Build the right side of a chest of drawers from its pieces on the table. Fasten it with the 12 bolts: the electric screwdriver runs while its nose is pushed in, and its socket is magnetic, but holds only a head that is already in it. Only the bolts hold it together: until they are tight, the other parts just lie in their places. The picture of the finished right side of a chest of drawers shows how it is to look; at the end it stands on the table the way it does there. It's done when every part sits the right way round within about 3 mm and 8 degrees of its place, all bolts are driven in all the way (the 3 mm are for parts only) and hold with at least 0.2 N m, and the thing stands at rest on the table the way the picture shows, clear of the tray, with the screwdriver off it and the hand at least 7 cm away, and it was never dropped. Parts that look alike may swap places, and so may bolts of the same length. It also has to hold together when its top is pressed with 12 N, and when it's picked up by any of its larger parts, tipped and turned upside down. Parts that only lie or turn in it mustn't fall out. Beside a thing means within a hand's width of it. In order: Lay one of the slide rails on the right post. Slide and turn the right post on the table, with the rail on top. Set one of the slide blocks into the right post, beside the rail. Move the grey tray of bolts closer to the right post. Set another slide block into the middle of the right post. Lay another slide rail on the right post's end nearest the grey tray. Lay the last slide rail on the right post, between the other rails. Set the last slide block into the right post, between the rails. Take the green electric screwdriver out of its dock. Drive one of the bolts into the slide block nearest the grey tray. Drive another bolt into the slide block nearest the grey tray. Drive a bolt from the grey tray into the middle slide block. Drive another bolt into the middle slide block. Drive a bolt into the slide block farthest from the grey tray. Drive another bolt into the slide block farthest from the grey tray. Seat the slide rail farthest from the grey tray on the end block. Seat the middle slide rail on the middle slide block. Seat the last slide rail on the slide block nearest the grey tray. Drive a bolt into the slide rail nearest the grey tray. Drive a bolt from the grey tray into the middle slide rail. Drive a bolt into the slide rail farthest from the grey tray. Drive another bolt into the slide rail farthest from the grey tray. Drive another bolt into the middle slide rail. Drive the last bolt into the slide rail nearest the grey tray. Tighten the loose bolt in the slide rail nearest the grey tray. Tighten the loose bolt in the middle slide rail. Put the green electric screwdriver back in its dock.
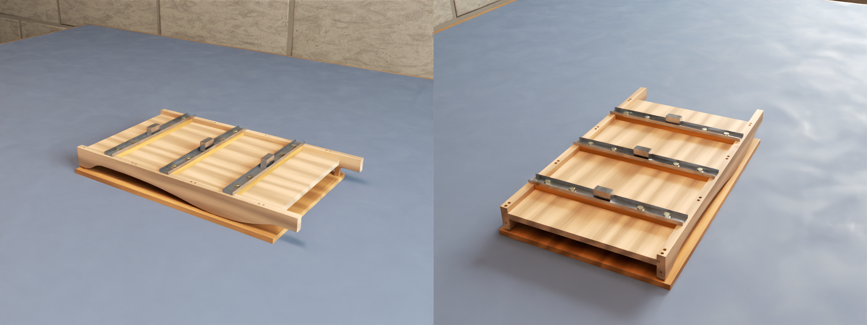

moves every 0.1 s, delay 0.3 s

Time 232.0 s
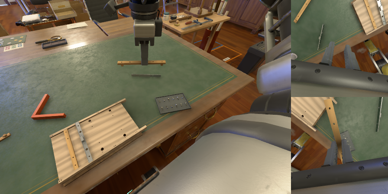C550 R500560334500600500494500600012e572509331 L401556266501600500598498482025e381524201 E466550

R486510488500481500500
R485510489500481500500e484498504
R486510489500482500500
R487509489500482500500
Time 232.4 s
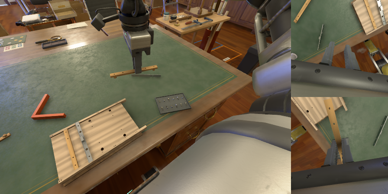C550 R494564329500600500466499594012e567510333 L401556266501600500598499482025e381524201 E466550

R486509489500482500500
R486510490500482501500
R487510490500481501500
R487510489499481500500
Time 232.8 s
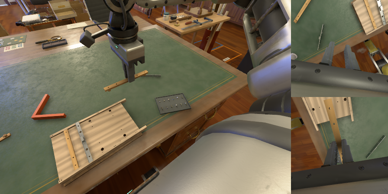C550 R487569323500600501438500579012e558510335 L401556266501600500598499482025e381524201 E466550

R486510489500482500500
R485510489500482500500
R485510489500481500500
R485510489500482500500e481501500
